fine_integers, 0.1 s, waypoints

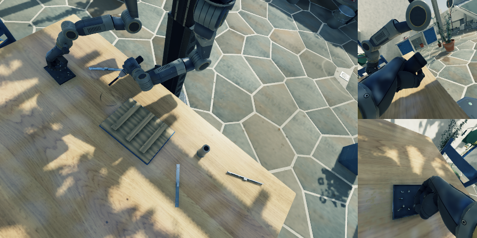R 474 -352 20, 12 17 -98, 82 -57 0, 0, tips 18 39 106, 19 52 108, 7 45 63, -10 43 56, -22 42 51. L 189 -86 54, -33 -39 -86, 10 89 -44, 0, tips 36 -63 103, 20 -35 71, 5 -34 71, -9 -29 67, -21 -28 66. Base. Camera 665 458 907, -42 -15 -89, -63 76 17
47446,-35227,1970,-26819,-14128,-2891,0,1778,3934,10599,1914,5162,10781,686,4487,6270,-1022,4302,5593,-2197,4151,5076,18950,-8634,5441,-2510,-27516,6225,0,3609,-6316,10318,1982,-3547,7094,533,-3421,7074,-904,-2943,6664,-2129,-2844,6562,0,0,0

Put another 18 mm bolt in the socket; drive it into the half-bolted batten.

46908,-33075,3501,-25059,-16431,-2868,0,1896,4666,10217,2048,4521,10395,684,4487,6241,-1037,4301,5567,-2138,4131,5205,18924,-8085,2702,-2484,-27553,6098,0,3417,-6577,10114,2072,-4354,5496,481,-4223,5672,-1000,-4128,5454,-2204,-4041,4506,-31,32,-2
